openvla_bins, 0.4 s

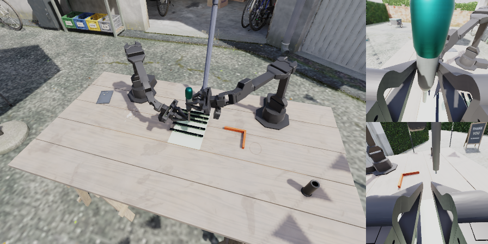R 9 -18 1024, 88 48 -4, -41 70 -58, 13. L 26 -93 901, -95 7 32, 17 -72 67, 29. Camera 1683, -3 -68 -73

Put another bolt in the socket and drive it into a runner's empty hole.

152 107 179 161 85 116 21 114 133 149 127 142 138 73
